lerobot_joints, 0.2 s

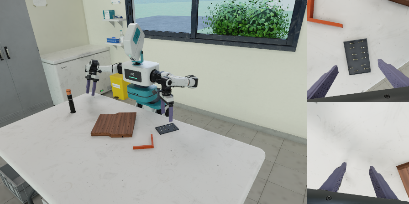R joints 92 51 -65 118 -95 105 -117, 458 -221 143, 35 0 -94, -1 100 0, 66. L joints -2 94 20 98 -83 107 -19, 355 520 110, 0 0 -100, -48 -88 0, 116. Torso joints 187. Base. Camera 1435 1323 875, -68 -58 -44, -63 77 -4
{"right_j1.pos": 91.6, "right_j2.pos": 51.4, "right_j3.pos": -64.6, "right_j4.pos": 118.4, "right_j5.pos": -95.3, "right_j6.pos": 104.8, "right_j7.pos": -116.6, "right_grip.pos": 52, "left_j1.pos": -1.8, "left_j2.pos": 94.0, "left_j3.pos": 19.7, "left_j4.pos": 98.3, "left_j5.pos": -83.4, "left_j6.pos": 106.8, "left_j7.pos": -18.7, "left_grip.pos": 90, "t1.pos": 186.8, "forward.pos": 0.0, "left.pos": 0.0, "turn_left.pos": 0.0}

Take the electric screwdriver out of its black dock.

{"right_j1.pos": 91.6, "right_j2.pos": 51.6, "right_j3.pos": -64.6, "right_j4.pos": 118.2, "right_j5.pos": -95.4, "right_j6.pos": 104.7, "right_j7.pos": -117.0, "right_grip.pos": 52, "left_j1.pos": -1.8, "left_j2.pos": 94.0, "left_j3.pos": 19.6, "left_j4.pos": 98.3, "left_j5.pos": -83.4, "left_j6.pos": 106.8, "left_j7.pos": -18.7, "left_grip.pos": 90, "t1.pos": 186.8, "forward.pos": 0.0, "left.pos": 0.0, "turn_left.pos": 0.0}
